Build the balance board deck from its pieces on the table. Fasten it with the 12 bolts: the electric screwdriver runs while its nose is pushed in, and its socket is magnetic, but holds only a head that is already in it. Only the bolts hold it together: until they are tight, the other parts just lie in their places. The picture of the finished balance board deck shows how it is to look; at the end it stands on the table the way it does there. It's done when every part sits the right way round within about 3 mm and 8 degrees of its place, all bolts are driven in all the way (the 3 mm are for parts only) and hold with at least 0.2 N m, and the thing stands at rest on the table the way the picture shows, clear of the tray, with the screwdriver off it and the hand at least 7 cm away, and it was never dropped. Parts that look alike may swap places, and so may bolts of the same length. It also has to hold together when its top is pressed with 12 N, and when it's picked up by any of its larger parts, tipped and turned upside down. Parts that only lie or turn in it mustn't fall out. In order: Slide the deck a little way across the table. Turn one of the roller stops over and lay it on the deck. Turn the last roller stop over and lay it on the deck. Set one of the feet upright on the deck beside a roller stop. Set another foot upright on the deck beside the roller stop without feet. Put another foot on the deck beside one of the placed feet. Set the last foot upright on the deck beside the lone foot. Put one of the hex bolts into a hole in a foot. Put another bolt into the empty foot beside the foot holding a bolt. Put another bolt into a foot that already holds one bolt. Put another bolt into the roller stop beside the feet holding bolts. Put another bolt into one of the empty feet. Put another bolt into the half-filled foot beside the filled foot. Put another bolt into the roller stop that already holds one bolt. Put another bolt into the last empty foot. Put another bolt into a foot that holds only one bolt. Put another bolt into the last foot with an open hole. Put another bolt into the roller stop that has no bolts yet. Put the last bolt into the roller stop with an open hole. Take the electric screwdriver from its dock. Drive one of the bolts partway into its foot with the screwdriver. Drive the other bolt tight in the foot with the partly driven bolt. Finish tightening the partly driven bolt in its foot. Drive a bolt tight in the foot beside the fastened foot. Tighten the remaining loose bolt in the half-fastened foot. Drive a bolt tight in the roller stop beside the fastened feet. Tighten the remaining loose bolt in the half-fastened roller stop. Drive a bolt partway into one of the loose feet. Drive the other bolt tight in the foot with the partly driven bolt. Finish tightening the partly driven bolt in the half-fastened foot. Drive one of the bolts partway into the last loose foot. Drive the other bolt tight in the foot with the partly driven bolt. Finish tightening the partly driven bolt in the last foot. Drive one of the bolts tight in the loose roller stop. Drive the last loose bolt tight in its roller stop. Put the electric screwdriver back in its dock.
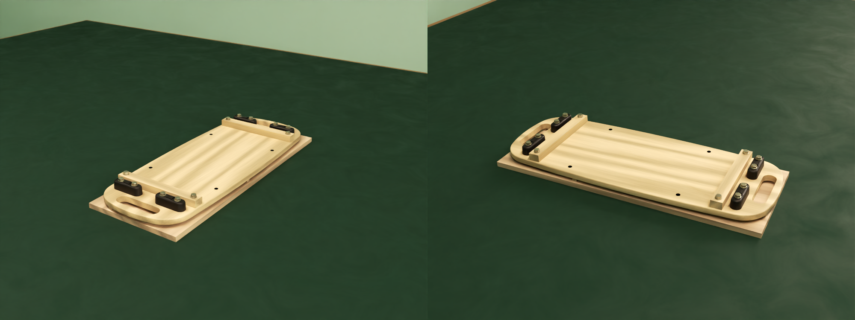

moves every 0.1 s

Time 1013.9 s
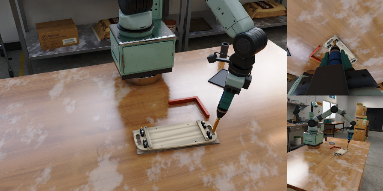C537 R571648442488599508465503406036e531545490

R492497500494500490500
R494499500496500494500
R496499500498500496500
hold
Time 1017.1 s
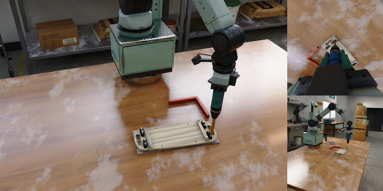C537 R565649443501600500465500406036e524539492

hold
hold
hold
hold
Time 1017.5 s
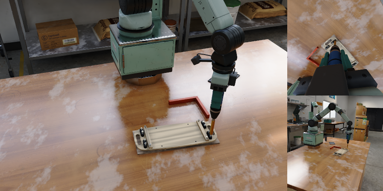C537 R565649443501600500465500406036e524539492

hold
R501499501
hold
hold
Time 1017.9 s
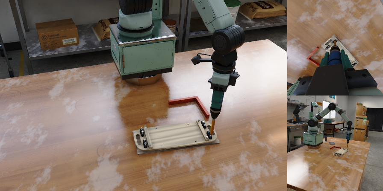C537 R565649443501600500465500406036e524539492

hold
hold
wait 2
R499498500
R498498500
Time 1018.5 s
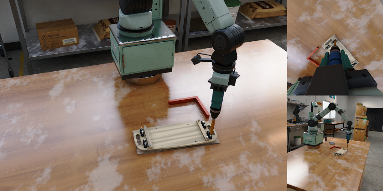C537 R565649443501600500465500406036e524539492

hold
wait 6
R501500500
hold
hold
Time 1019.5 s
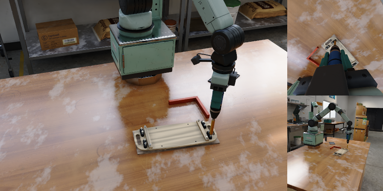C537 R565649443501600500465500406036e524539492

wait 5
R500500500
hold
R500501500
hold
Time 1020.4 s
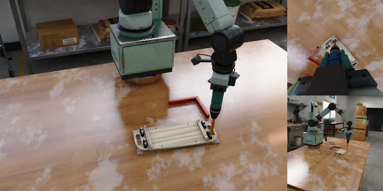C537 R565650443501600500465500406036e524539492

R500500500
R500500500
hold
R500501500
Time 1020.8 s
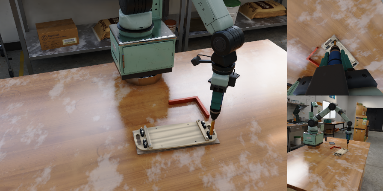C537 R565650443501600500465500406036e524539492

hold
hold
hold
hold
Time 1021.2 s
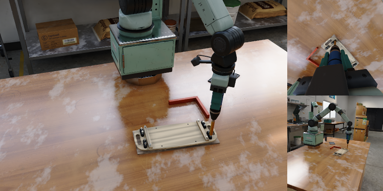C537 R565651443501600500465500406036e524539491

hold
hold
hold
hold
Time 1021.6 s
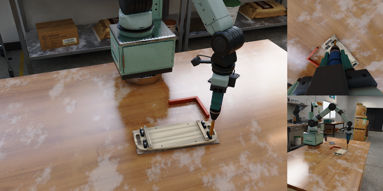C537 R565651443501600500465500406036e524539491

hold
hold
R500500500
hold
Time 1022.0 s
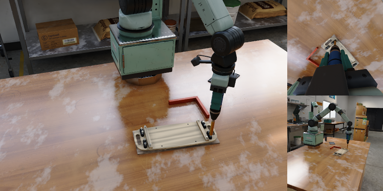C537 R565651443501600500465500406036e524539491

R500501500
hold
R500500500
hold
